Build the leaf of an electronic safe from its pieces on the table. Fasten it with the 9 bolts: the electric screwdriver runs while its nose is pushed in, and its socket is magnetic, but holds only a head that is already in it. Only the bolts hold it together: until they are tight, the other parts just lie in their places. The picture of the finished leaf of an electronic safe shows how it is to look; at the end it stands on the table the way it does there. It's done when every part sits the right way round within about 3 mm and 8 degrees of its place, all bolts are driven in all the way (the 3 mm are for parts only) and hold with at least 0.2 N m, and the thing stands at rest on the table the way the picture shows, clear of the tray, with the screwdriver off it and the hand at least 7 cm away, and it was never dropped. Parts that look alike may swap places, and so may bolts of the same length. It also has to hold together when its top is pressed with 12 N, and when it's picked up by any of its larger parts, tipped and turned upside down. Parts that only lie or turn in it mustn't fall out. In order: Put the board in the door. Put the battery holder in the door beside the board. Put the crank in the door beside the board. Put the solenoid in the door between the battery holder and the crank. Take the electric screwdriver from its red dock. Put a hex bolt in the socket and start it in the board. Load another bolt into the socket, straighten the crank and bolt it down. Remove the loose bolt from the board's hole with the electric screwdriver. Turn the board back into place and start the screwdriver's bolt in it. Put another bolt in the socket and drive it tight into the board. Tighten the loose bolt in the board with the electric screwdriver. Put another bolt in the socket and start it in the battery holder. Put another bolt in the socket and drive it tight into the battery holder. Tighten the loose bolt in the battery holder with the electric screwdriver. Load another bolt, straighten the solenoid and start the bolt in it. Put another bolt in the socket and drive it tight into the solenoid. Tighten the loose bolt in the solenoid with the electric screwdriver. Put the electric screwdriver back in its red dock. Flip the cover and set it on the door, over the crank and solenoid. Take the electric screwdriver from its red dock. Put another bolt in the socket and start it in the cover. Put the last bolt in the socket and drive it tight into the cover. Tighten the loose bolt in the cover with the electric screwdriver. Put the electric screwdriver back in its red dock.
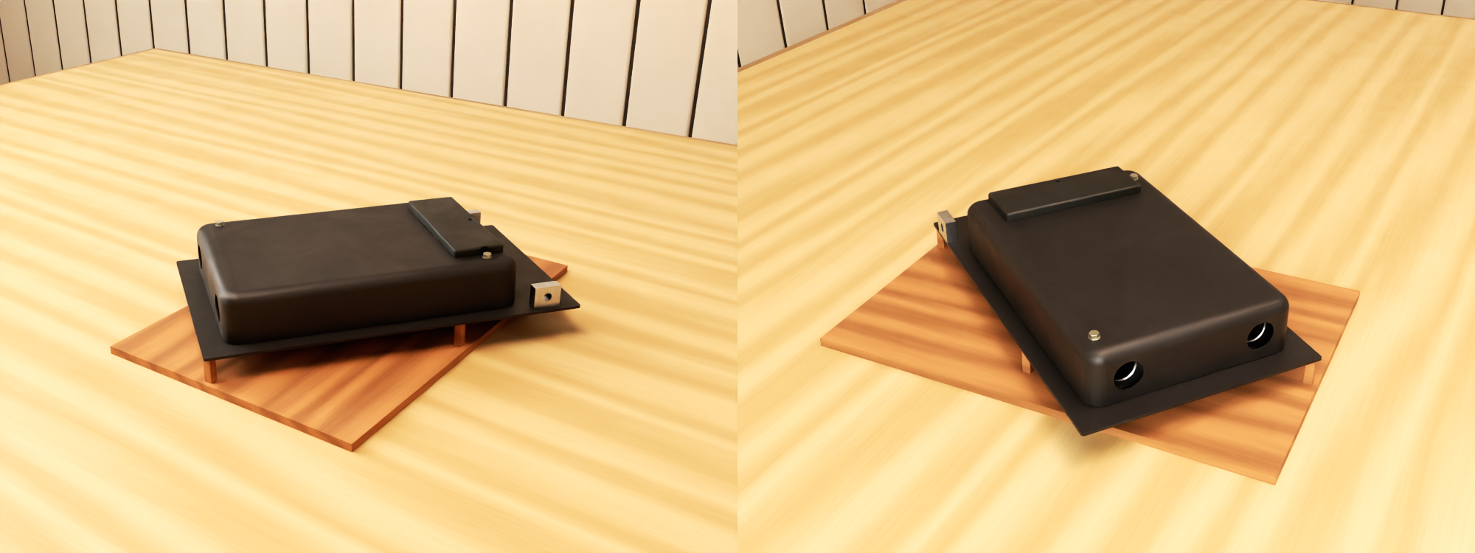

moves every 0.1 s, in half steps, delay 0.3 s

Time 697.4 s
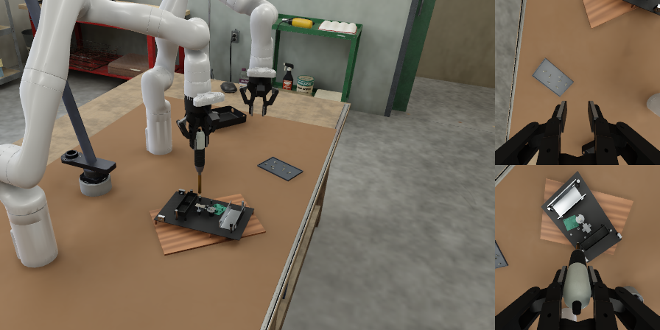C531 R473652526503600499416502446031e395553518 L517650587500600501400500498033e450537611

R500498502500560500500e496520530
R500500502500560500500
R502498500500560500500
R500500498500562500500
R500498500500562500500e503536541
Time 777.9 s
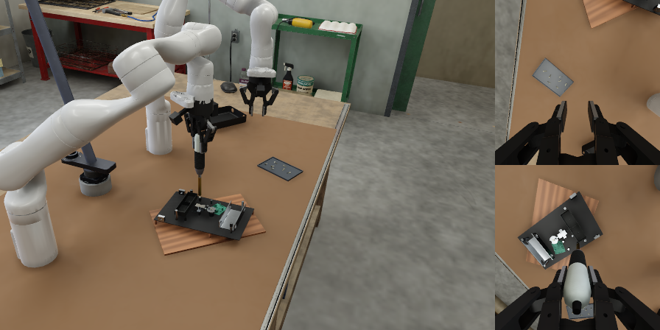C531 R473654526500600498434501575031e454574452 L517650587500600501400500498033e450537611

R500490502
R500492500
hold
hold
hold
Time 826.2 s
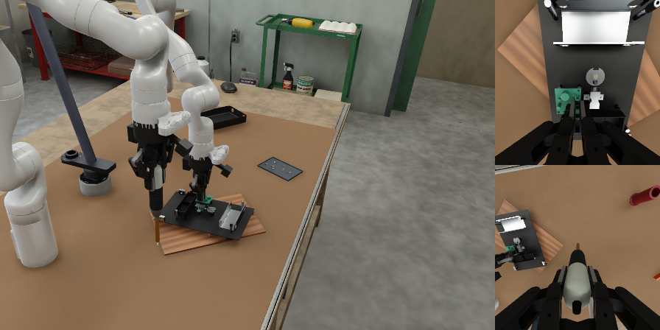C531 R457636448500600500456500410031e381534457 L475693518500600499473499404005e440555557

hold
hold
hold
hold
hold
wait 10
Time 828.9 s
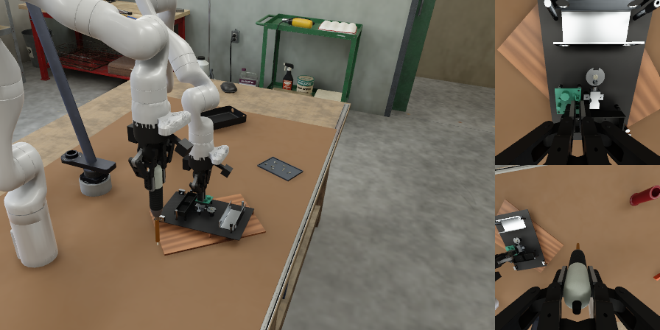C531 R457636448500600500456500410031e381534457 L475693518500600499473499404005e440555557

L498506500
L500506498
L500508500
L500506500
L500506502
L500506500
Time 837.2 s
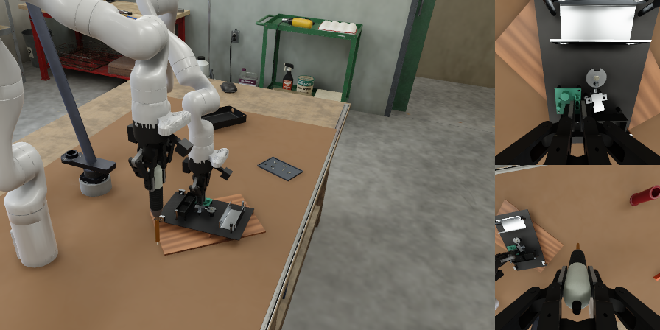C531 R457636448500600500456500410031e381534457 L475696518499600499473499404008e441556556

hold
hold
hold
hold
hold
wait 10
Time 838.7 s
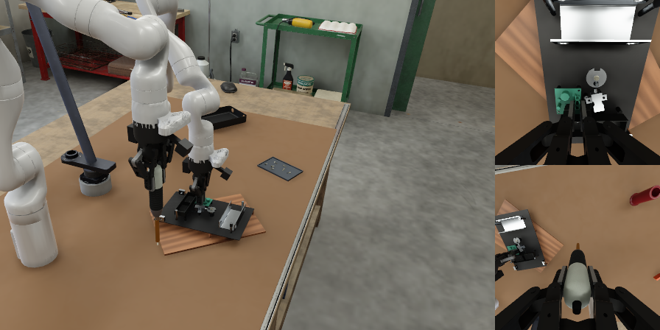C531 R457636448500600500456500410031e381534457 L475696518499600499473499404008e441556556

hold
hold
hold
hold
hold
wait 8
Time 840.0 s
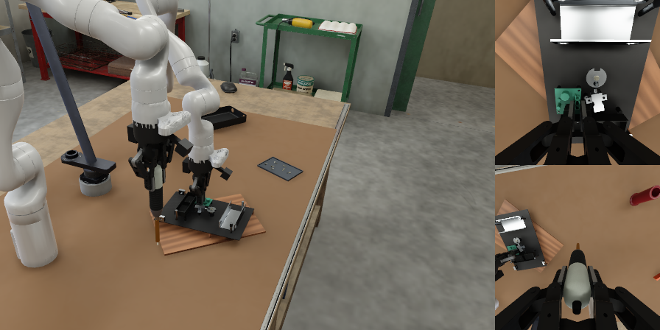C531 R457636448500600500456500410031e381534457 L475696518499600499473499404008e441556556

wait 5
L500498500
L500496500
L500492500
L500490500
R500498502 L500484500
R501498504 L500476500
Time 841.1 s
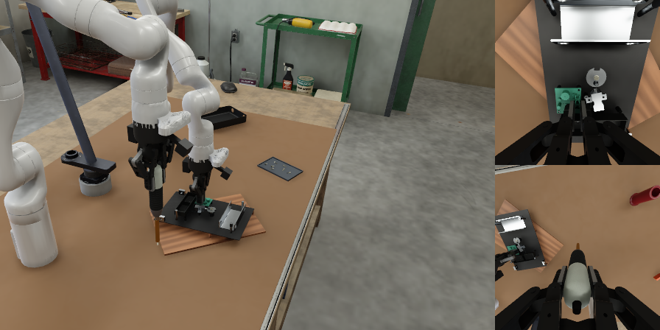C531 R457636448500600500456500410031e381534457 L475695518499600499473499404008e441556556

R504500519 L502462500
R508502533 L504450501
R511504554 L511446510500494500500
R515506571 L521452523501488504500
R519506583 L539468541501480506500
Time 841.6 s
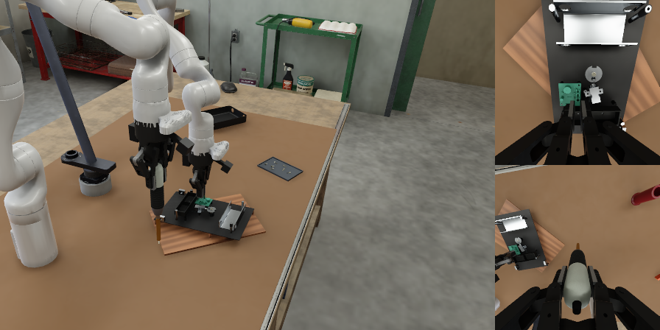C531 R457636451500600500456501410031e381534457 L475688518500600499474499404008e439553559

R521508587500500498500 L555486554503472508500
R520508589 L562502565503466510500
R518508589 L568508567501464510500
R521506587 L569510572501462510500
R521508587500500498500 L569510570501462510500
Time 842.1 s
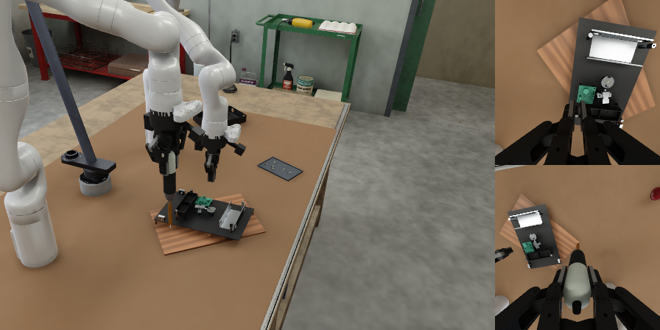C531 R462638470501600500456500410031e386535458 L484680527495600499490499401008e442549567

R520508589 L571510570499462510500
R520508589 L571510572497462510500
R521508587 L571510572497464510500e563518514
R518508589500498498500 L569510572496464512500
R518508589 L569512570497462510500
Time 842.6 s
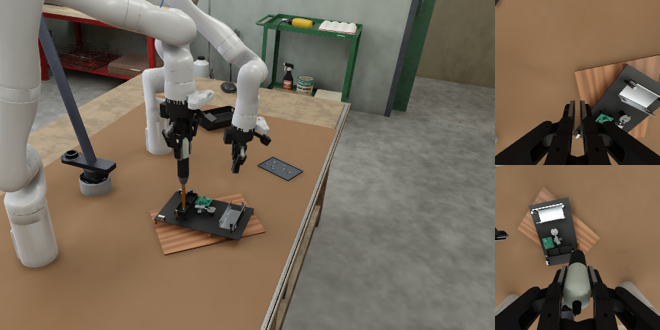C531 R467640493502600500456501410031e396537461 L502682546487599496524499403008e456551570

R518508589 L571512570495462509500
R518512577 L569512570495464509500
R513518566 L573512572495462507500
R510526546 L571512570493462507500
R506528529 L571512572493462507500
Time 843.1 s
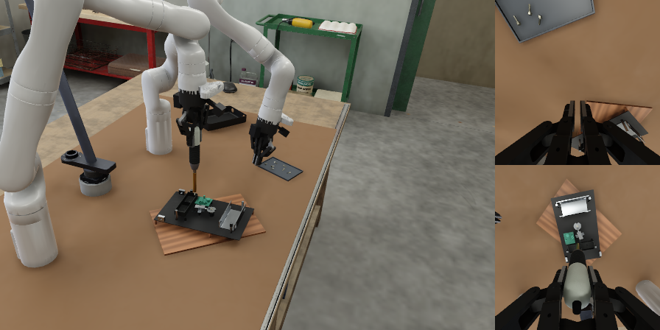C531 R471643517503600500456501410031e409541469 L521685564481597487555499417008e473556576

R504524513 L568512566493466507500
R499520504 L561514559493468505500
R502512500 L548520547494474503500
R500506498 L534528533496482503500e540532519
R500502498 L518538515498492502500
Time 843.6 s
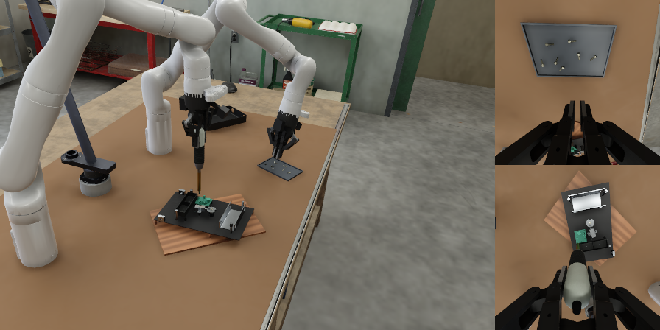C531 R473650526503600500456501410031e417545475 L539688582481595475579500439008e491564586

L507544507
L502542502
R500498500 L500538500
L500526500
L498518500
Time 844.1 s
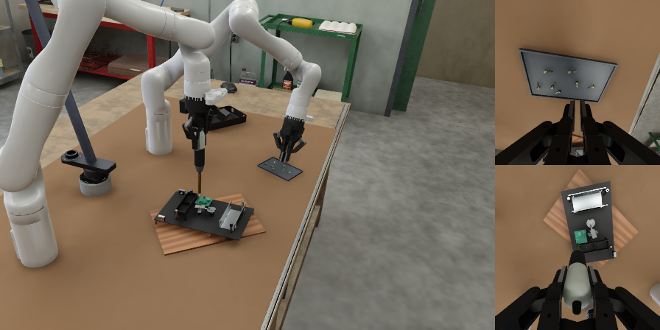C531 R473652525503600500456501410031e417545475 L545697588482594471585500448008e501572591

L500508500
L500502500
hold
hold
hold
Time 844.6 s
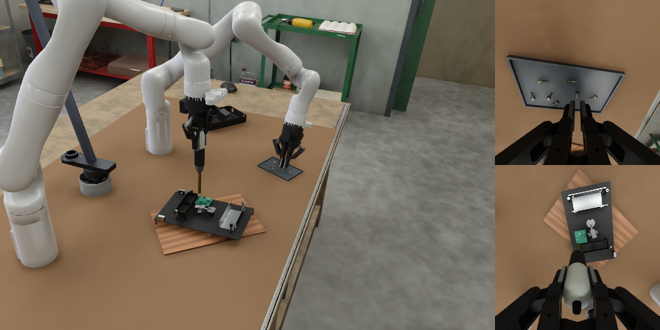C531 R473652525503600500456501410031e417545475 L545702589482594471585500448008e504575591

hold
hold
hold
hold
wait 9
R502500502
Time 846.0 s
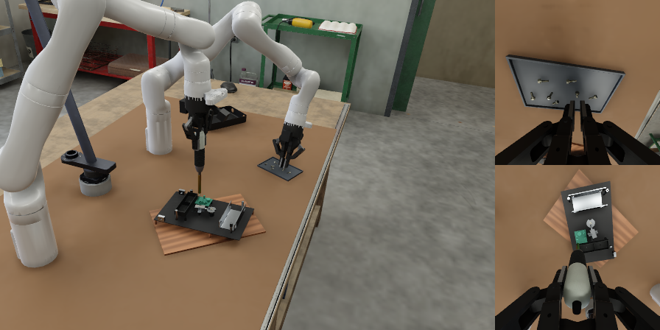C531 R473652525503600500456501410031e417545475 L545702589482594471585500448008e504575591

R501502504
R501504504
R502504500
R500504500
R500504498
R500504500
R500504498
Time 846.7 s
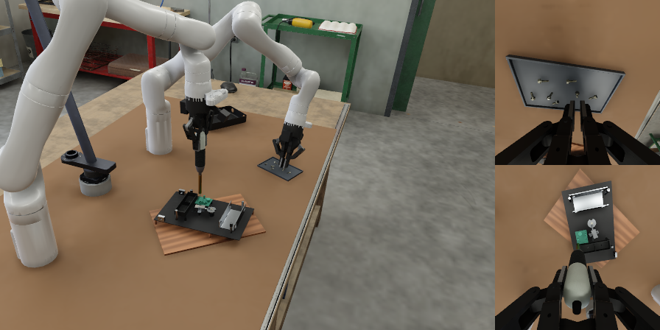C531 R474652526503600500456501410031e418545476 L545702589482594471585500448008e504575591

hold
R500502500
R500502500
R500504500
R500504500
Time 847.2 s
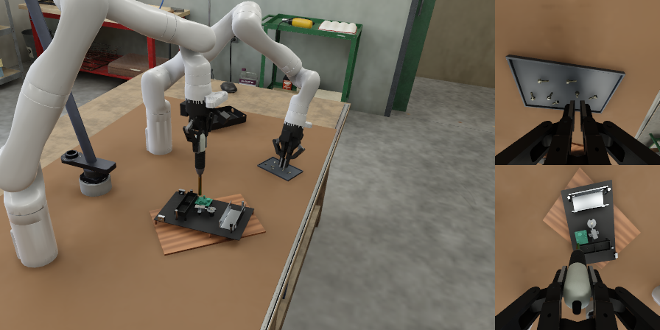C531 R474654526503600500456501410031e418546476 L545702589482594471585500448008e504575591

hold
R500498500
hold
hold
hold
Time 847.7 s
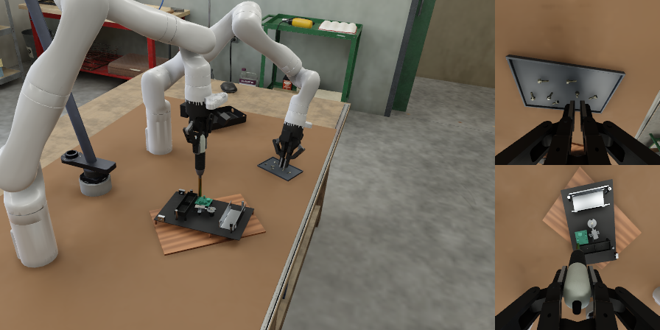C531 R474655526503600500456501410031e418546476 L545702589482594471585500448008e504575591

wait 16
R500502500
R500506500
R500510500
R500512500
R500512500
R500512500
R500512500500500498500
hold
hold
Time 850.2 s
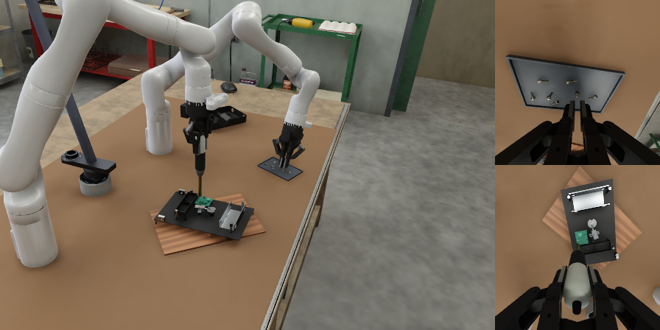C531 R474655526502600500456501410031e419546476 L545702589482594471585500448008e504575591

hold
hold
hold
hold
hold
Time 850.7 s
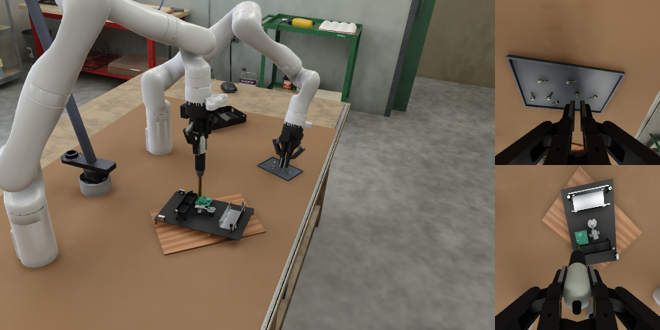C531 R474656526503600500456501410031e419546476 L545702589482594471585500448008e504575591

hold
R500508498
R500506498
R500502498
R500502500
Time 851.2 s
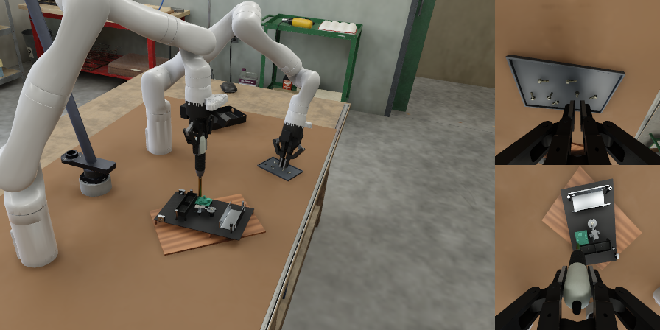C531 R474656526503600500456501410031e419546476 L545702589482594471585500448008e504575591

R500500500
hold
hold
hold
hold
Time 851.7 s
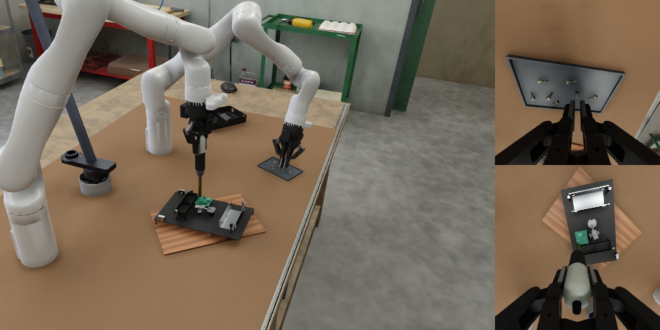C531 R474655526503600500456501410031e419546476 L545702589482594471585500448008e504575591

hold
hold
hold
hold
hold
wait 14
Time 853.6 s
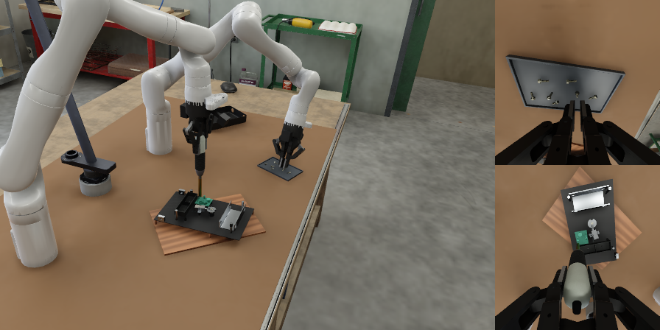C531 R474655526503600500456501410031e419546476 L545702589482594471585500448008e504575591

hold
hold
hold
hold
hold
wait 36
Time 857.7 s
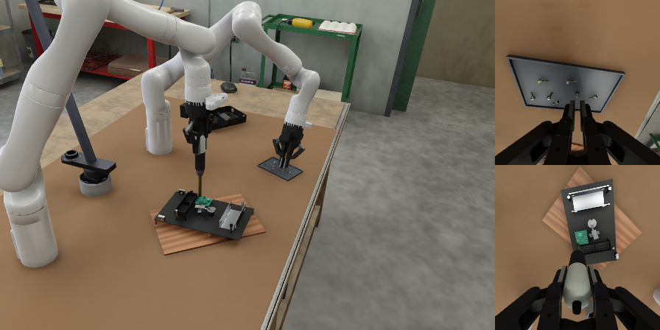C531 R474655526503600500456501410031e419546476 L545702589482594471585500448008e504575591

hold
hold
hold
hold
hold
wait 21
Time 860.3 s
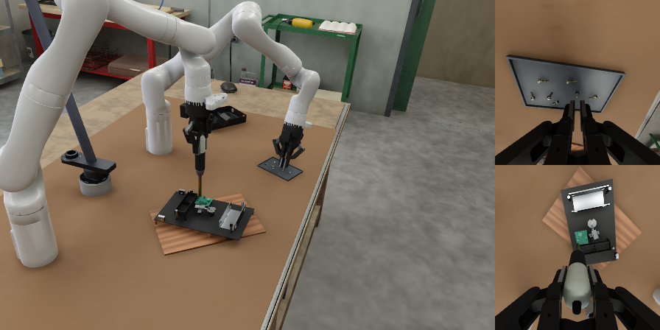C531 R474655526503600500456501410031e419546476 L545702589482594471585500448008e504575591

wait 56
R500500500 L500490500
R500496500 L500478500
R500486498 L500454498
R501472496 L497438494500502500516
R498458484 L488432484502506498500
R492456469 L473438472504512499500
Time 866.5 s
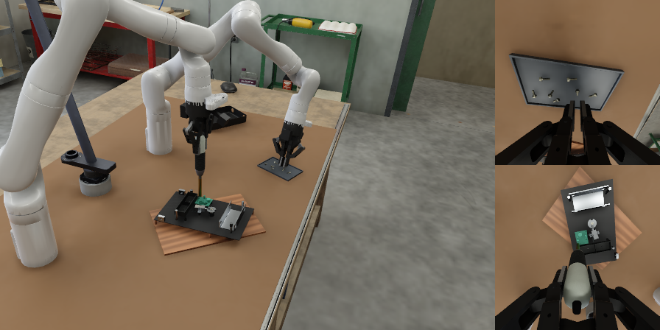C531 R474655526503600500456501410031e418546476 L545700589482594471585500448008e503574591

R487462444 L454456452504520497500
R482470425500502502500 L443474440507524495500
R480478409 L433488429509528495500
R477482400 L431492424509530495500
R477482398 L430492422507532493500
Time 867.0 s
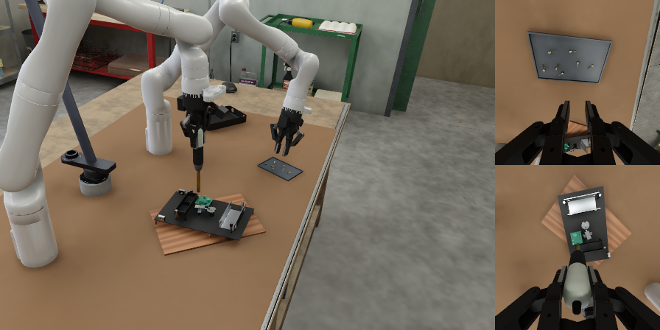C531 R472647519503600500456502410031e412542472 L540685583482595474581499441024e492564588

R477484398500500502500 L429494424507532493500e431478457
R477482398 L430494422505530493500
R477482398 L428494422505530493500
R477482398500500502500 L429492424505530491500
R477484398 L430492422505532491500
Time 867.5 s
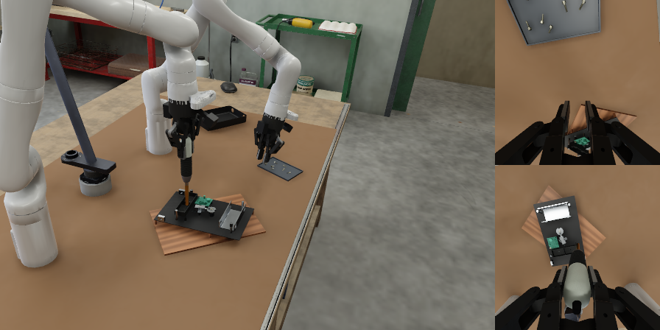C531 R467642494503600500456501410031e397537462 L522682563482597485562499422024e475556577

R477484398 L431494424505530491500
R477484400 L430494422505530491500
R480486407500502502500 L430492420503532490500
R483488419 L432494420501532490500
R488492442 L432494422501530490500
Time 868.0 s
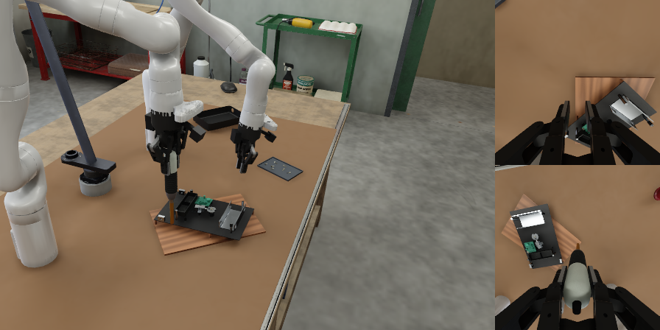C531 R461638467502600500456501410031e385535458 L504681543487599494538500408024e458552569

R491494462 L430496422501530490500e441504472
R496496483 L433498427501528490500
L440504434501526492500
L452516449501520494500
L468528466501514496500
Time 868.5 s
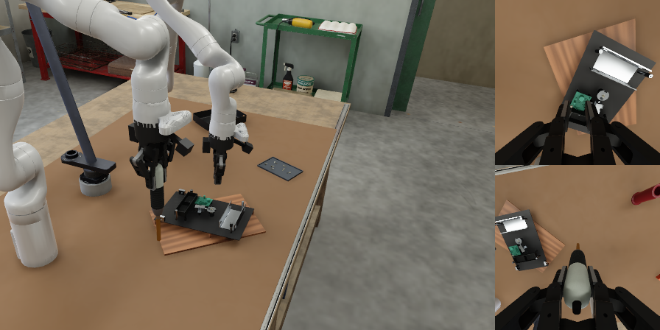C531 R457636449501600501455501411031e381534457 L485679522495600499511499401024e443551563

L486534484
L495536493498502500500
L498528500
L500520500
hold
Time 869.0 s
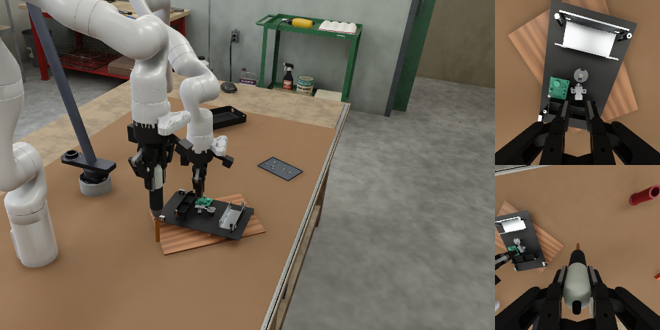C531 R457636448501600500455500411031e381534457 L475684510500600500495500400024e436555556

hold
hold
hold
hold
hold
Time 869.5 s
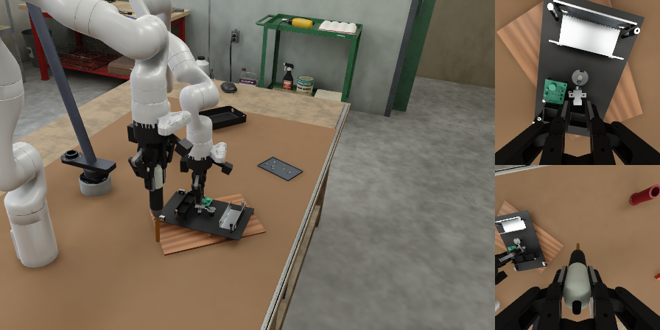C531 R457636448501600500455500411031e381534457 L475688510499600500495500400024e437556554

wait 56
L500500500500500500497
L500504500
L502508500
L502516500
L504520501500502498500
L502524500
L500522500
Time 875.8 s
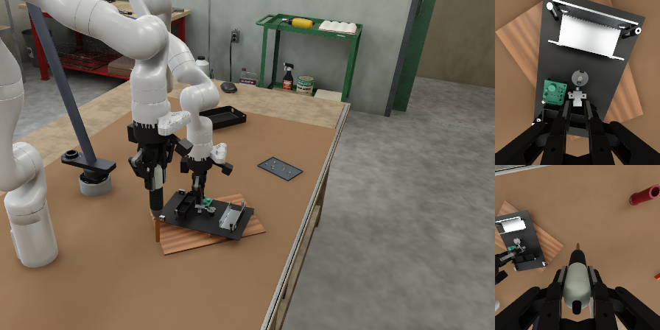C531 R457636448501600500455500411031e381534457 L475689510500600500495499400021e437557554

L500516500
L500510498
L500506498
L500504500
hold
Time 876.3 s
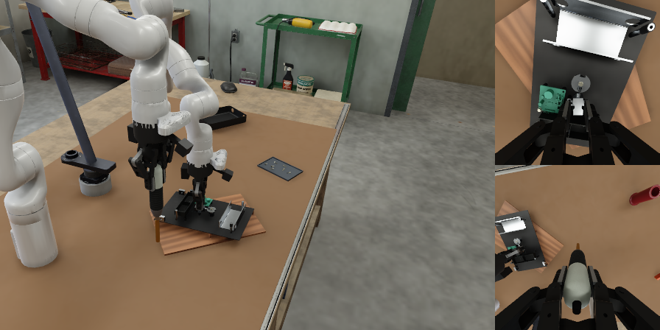C531 R457636448501600500455500411031e381534457 L476694510500600500494500400021e438559552

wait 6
L500500500500500500479
hold
hold
hold
hold
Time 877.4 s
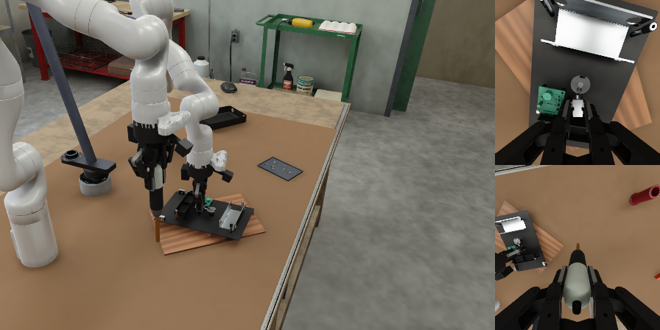C531 R457636448501600500455500411031e381534457 L476695510500600500494500400020e438559551

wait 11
L500498500
hold
L500496500500504500500
L500496502500508500500
L500496502500512500500
L501498504500516500500
L502498502500518500500
L502498502500518500500
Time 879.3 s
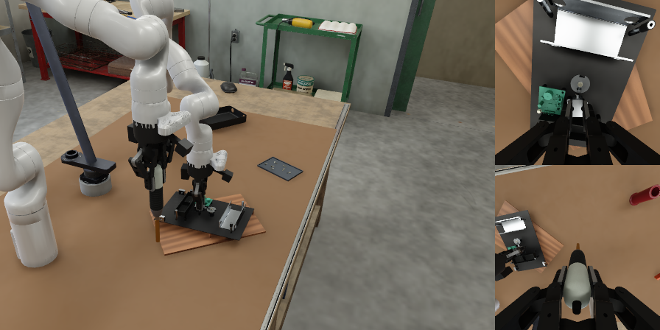C531 R457636448501600500455500411031e381534457 L475695510500600500491500400014e439559552

L500498502500516500500
L500498502500512500500
L500500502500508500500
hold
L500500500500502500500
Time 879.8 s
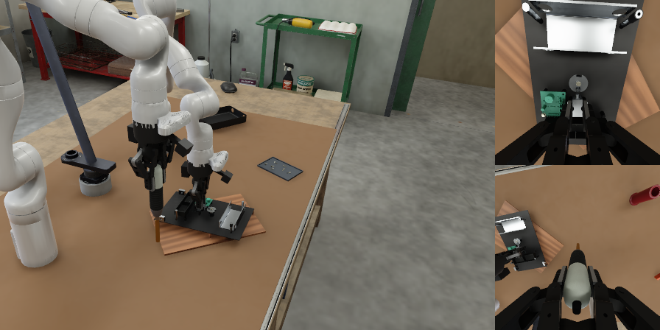C531 R457636448501600500455500411031e381534457 L476694511500600500477500403014e440558553

hold
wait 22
L502502498
L502504498
hold
L500504500
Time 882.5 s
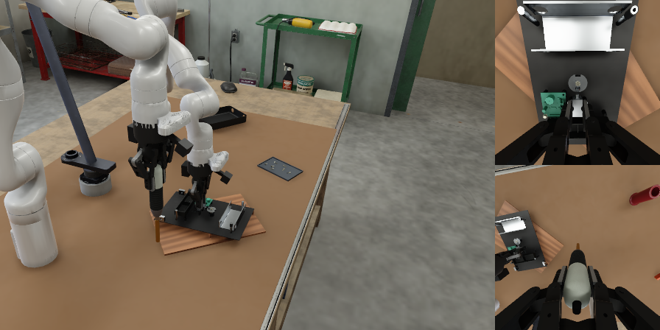C531 R457636448501600500455500411031e381534457 L476694511500600500473500404014e441558553

L500504500
L500504500
L500504500
L500500500
hold
